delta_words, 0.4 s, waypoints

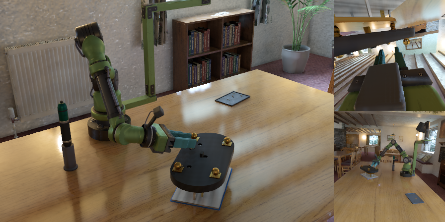R 57 584 1056, 90 30 31, -33 0 95, 30. Camera 718, -1 42 91, 100 2 0

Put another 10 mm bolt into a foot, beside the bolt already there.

R down 15
